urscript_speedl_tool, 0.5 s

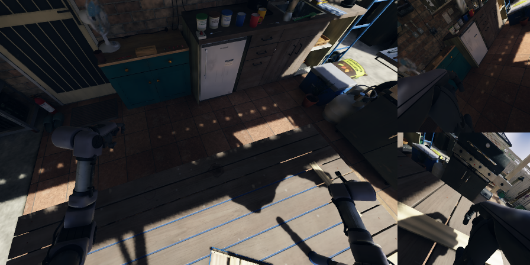R 745 806 123, 0 100 0, 97 0 25, 30, tips 15 16 108, 24 77 110, 5 44 74, -11 40 66, -27 38 60. L -386 608 317, 0 100 0, -17 0 -99, 30, tips 16 -16 108, 24 -78 109, 5 -43 74, -11 -40 66, -27 -38 59. Base. Head 0 60. Camera 1595, 0 87 50, 100 0 0

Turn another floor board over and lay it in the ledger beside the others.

speedl(in_tool([0.026, -0.003, 0.044, 0.00, 0.00, -0.04]), a=5) # right
rq_move(175) # right
set_thumb([0.000, 0.000, 0.000]) # right
set_index([0.000, 0.000, 0.000]) # right
set_middle([0.000, 0.000, 0.000]) # right
set_ring([0.000, 0.000, 0.000]) # right
set_little([0.000, 0.000, 0.000]) # right
speedl(in_tool([0.000, 0.000, 0.000, 0.00, 0.00, 0.00]), a=5) # left
rq_move(174) # left
set_thumb([0.000, 0.000, 0.000]) # left
set_index([0.000, 0.000, 0.000]) # left
set_middle([0.000, 0.000, 0.000]) # left
set_ring([0.000, 0.000, 0.000]) # left
set_little([0.000, 0.000, 0.000]) # left
set_base([0.000, 0.000, 0.000])
set_head([0.00, 0.00])
